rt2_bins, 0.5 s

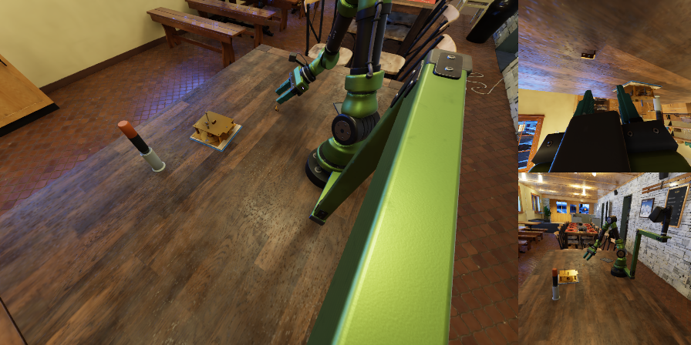R 318 -181 95, 63 31 -71, -57 81 -16, 44. Camera 19 441 534, 30 -46 -83, -84 -55 0

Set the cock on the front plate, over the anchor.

0 91 106 106 174 98 79 137
